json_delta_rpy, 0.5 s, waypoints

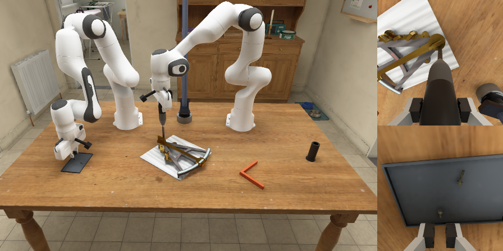R 418 -550 43, 0 0 -100, 98 -19 0, 12. L 282 -109 243, 1 -1 -100, -91 -42 -1, 37. Camera 1387 28 822, -85 0 -53, -1 100 1

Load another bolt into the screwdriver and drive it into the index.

{"right": {"rotation": {"roll": 0.1, "pitch": 0.0, "yaw": 0.0}}, "left": {"position": {"x": -0.2, "y": 0.2, "z": -2.4}, "rotation": {"roll": -0.6, "pitch": -0.1, "yaw": 0.0}, "grip": 0.34}}
